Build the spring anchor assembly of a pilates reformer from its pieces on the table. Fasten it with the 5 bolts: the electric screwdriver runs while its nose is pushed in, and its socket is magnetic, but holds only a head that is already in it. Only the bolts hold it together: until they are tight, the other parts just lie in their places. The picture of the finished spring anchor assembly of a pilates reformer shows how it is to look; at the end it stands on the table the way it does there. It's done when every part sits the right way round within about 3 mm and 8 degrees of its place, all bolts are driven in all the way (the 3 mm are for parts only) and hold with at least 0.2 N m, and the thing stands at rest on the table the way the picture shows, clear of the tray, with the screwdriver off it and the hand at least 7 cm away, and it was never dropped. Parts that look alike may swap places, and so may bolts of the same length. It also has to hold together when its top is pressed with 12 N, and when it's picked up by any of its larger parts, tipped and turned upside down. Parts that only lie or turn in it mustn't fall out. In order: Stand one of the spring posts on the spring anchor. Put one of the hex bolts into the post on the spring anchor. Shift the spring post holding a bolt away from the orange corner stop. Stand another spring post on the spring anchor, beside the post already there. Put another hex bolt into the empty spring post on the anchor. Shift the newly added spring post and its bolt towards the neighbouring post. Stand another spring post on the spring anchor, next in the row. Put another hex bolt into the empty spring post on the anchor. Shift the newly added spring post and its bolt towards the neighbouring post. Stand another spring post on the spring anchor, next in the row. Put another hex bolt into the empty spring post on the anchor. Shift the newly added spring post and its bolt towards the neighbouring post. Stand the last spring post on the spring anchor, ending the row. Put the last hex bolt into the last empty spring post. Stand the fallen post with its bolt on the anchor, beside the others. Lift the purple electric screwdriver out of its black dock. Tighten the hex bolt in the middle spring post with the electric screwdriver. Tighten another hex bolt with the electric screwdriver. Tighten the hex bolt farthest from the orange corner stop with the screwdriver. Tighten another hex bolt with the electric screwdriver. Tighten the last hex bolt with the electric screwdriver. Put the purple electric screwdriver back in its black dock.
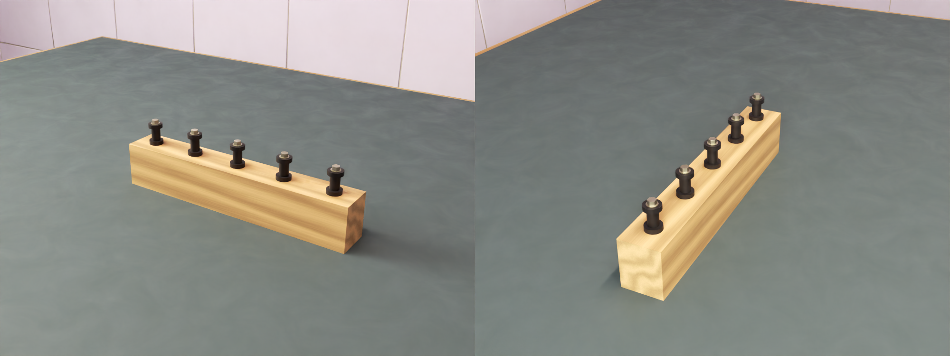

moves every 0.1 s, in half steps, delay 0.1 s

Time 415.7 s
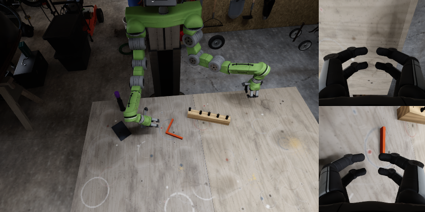C554 R468801422554582519582454467026t518479631i518521631m482521631r482479631e443756487 L646787471502600501495499600016t518516631i518484631m482484631r482516631e589747514

R396508485483486526500
R395504487483488526500e479484497
R394508493485488526500
R395508497488486527500
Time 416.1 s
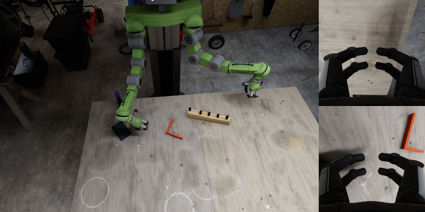C554 R446803418537592513592466480026t518479631i518521631m482521631r482479631e438753486 L646787471502600501495499600016t518516631i518484631m482484631r482516631e589747515

R393512500490486527500
R394510502492488527500
R394508510494488526500
R398508513496488526500
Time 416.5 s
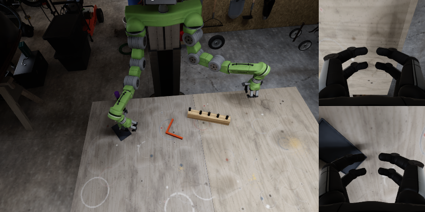C554 R424805418519598510598482490026t518479631i518521631m482521631r482479631e433755486 L646787471502600501495499600016t518516631i518484631m482484631r482516631e589747515

R409514513498490525500
R427520511499492521500
R452526507499494513500
R478524503497498507500
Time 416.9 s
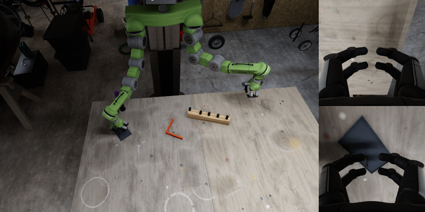C554 R406808420504600509600497497026t518479631i518521631m482521631r482479631e429758487 L646787471502600501495499600016t518516631i518484631m482484631r482516631e589747515

hold
hold
hold
R501500504
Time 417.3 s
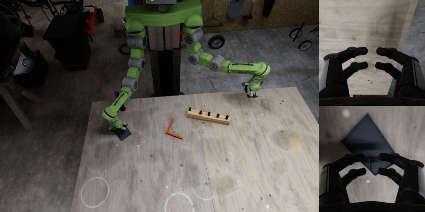C554 R404811420502600508600499498026t518479631i518521631m482521631r482479631e428760488 L646787471502600501495499600016t518516631i518484631m482484631r482516631e589747515

hold
R498500502
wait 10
R499506504501500504500t500507500i500495500m500495500r500505500
R495524507500500510500
